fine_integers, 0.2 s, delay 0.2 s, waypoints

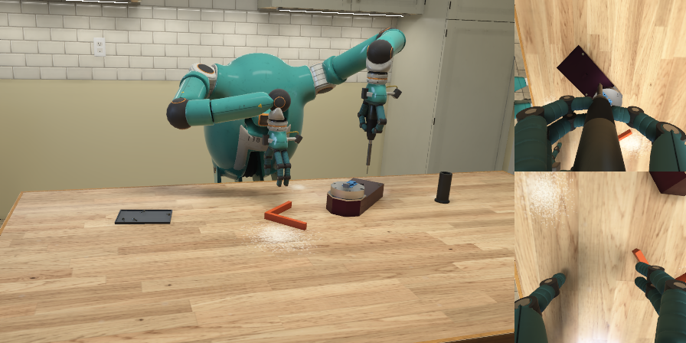R 481 -64 80, 0 0 -100, 99 12 0, 100, tips 0 -59 146, 12 58 147, -12 58 146. L 579 200 234, -1 0 -100, 100 -1 -1, 19, tips 0 20 129, 12 -17 130, -12 -15 130. Base. Camera 1915 -524 527, -92 26 -28, 26 97 4
48098,-6430,7999,20787,23516,-29,9982,0,-5907,14558,1151,5766,14654,-1152,5804,14650,57877,19972,23366,-22304,-21985,140,1914,0,2018,12930,1151,-1705,13019,-1152,-1507,13027,0,0,0

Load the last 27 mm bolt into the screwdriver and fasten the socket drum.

48022,-6373,8004,20905,23449,20,9885,0,-5963,14510,1151,5803,14602,-1152,5740,14622,63022,16000,22866,-22360,-22042,7,462,0,692,12231,1152,-418,12369,-1151,-563,12614,-1,-51,0
